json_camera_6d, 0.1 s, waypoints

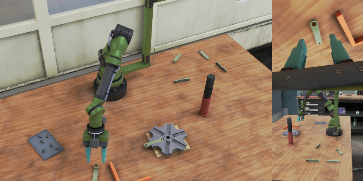R -160 273 1498, -3 91 42, 100 5 -3, 50. Camera 1290, 3 -73 -68
{"arm": {"position": [-0.160, 0.273, 1.498], "rotation": [0.046, -0.416, 0.908, 0.998, 0.047, -0.029], "gripper": 0.050}}

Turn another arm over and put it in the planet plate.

{"arm": {"position": [-0.164, 0.281, 1.501], "rotation": [0.037, -0.413, 0.910, 0.999, 0.044, -0.021], "gripper": 0.050}}
